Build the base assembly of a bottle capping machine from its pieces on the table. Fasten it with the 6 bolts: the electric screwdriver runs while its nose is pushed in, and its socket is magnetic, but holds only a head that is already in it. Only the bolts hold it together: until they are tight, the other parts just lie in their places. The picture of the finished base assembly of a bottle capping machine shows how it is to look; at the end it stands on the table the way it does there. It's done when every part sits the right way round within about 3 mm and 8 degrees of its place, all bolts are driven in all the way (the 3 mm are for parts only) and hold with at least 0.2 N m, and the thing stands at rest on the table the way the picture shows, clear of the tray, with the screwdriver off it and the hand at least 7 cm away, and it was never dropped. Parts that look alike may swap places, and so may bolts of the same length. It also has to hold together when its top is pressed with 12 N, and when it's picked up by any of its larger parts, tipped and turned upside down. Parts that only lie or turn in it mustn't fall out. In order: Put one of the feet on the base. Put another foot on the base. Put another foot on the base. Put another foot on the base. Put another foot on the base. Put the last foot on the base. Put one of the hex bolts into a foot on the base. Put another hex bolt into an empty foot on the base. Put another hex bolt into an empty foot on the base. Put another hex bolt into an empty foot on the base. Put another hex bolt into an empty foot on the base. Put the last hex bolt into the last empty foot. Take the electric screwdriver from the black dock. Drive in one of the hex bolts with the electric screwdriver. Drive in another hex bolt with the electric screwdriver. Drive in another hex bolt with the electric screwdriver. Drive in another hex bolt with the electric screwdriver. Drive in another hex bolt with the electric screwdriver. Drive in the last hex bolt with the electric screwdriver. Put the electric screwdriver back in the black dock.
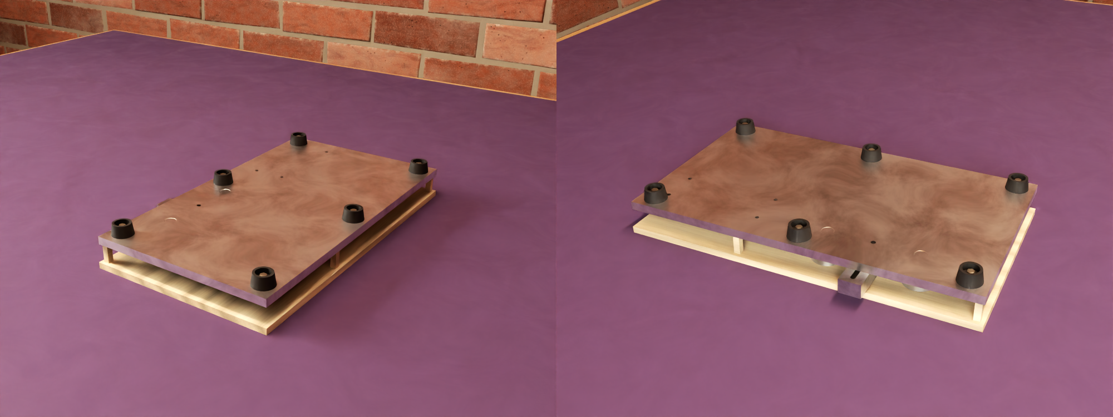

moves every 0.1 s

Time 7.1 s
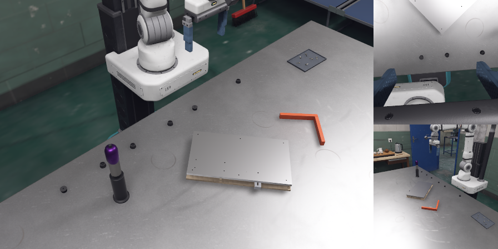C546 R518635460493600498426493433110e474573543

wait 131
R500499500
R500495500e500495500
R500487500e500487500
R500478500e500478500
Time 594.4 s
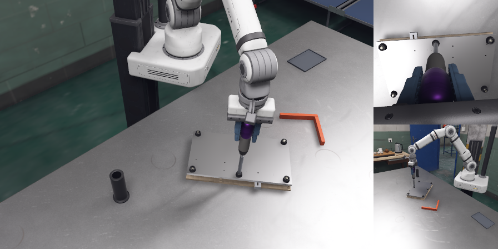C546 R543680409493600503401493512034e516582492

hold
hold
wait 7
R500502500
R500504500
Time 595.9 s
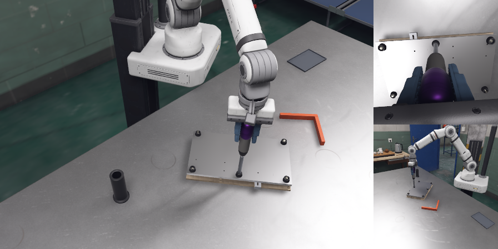C546 R544680409493600503401493512034e517582492

hold
R500505500
R500505500
R500506500
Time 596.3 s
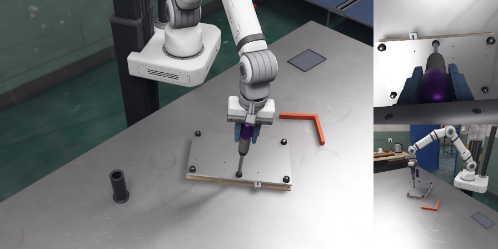C546 R544681409493600503401493512034e517582492

hold
hold
R500506500
hold
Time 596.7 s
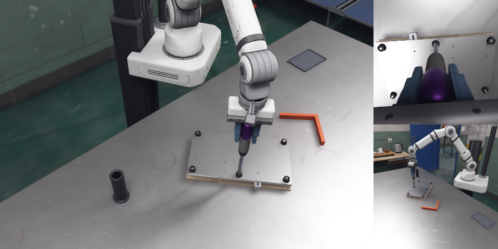C546 R544681409493600503401493512034e517582492

hold
hold
R500506500
hold
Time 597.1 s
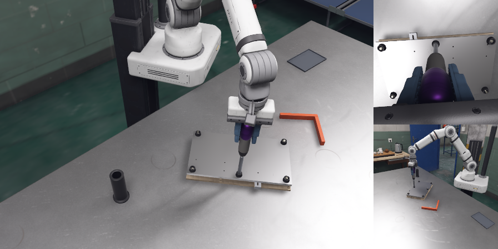C546 R544681409493600503401493512034e517583492

hold
R500506500
hold
hold
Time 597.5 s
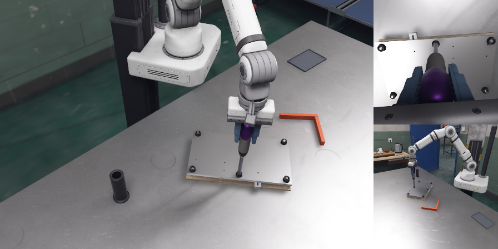C546 R544681409493600503401493512034e517583492

R500506500
hold
hold
R500506500
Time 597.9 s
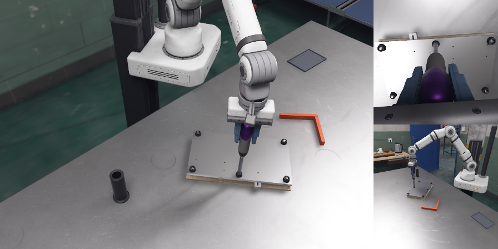C546 R544681409493600503401493512034e517583492

hold
R500506500
hold
R500507500
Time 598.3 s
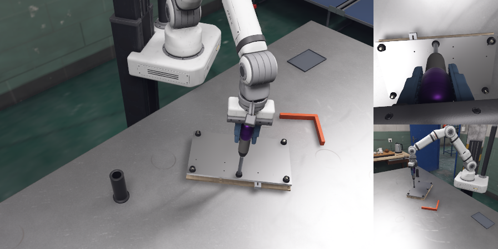C546 R544681409493600503401493512034e517583492

hold
R500506500
hold
hold
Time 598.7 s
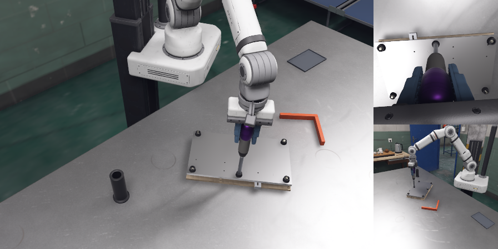C546 R544681409493600503401493512034e517583492

R500506500
hold
hold
R500506500
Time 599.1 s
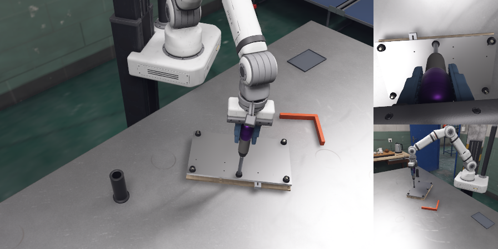C546 R544682409493600503401493512034e517583492

hold
R500506500
hold
R500507500
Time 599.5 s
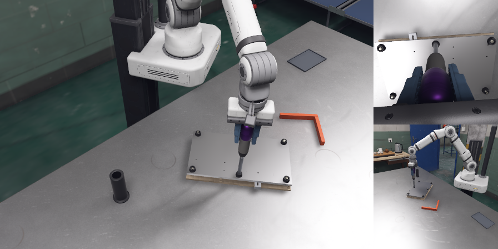C546 R544682409493600503401493512034e517583492

hold
R500506500
hold
hold
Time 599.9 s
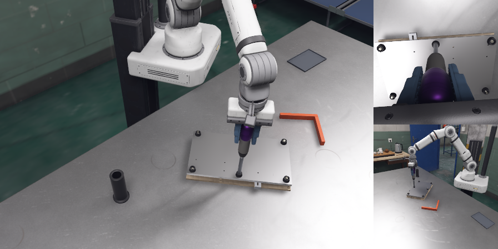C546 R544682409493600503401493512034e517583492

R500506500
hold
R500506500
hold
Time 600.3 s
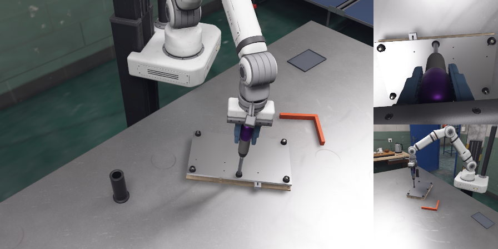C546 R544682409493600503401493512034e517583492

hold
hold
hold
hold
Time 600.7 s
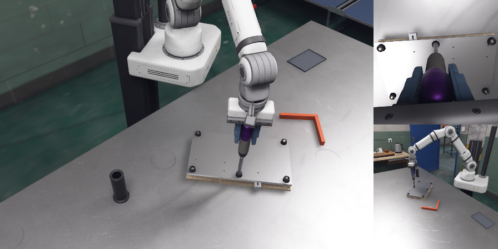C546 R544682409493600503401493512034e517583492

hold
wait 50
R500505500
R500502500
R501495500
